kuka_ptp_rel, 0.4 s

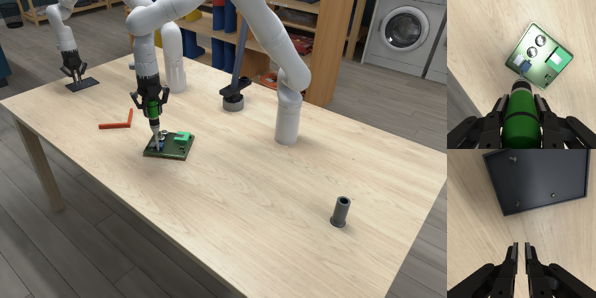R joints -38 41 18 95 -23 51 -41, 401 -665 79, 5 12 -99, -95 32 -1, 10. L joints 20 36 -28 80 17 67 63, 473 18 203, 0 -1 -100, -92 40 0, 39. Camera 1103 897 831, -60 -52 -61, -66 75 0

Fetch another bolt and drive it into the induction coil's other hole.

R: PTP_REL {A1 2.64, A2 4.26, A3 7.01, A4 -1.93, A5 -1.89, A6 -3.23, A7 -14.20}
L: GRIP(29.7)
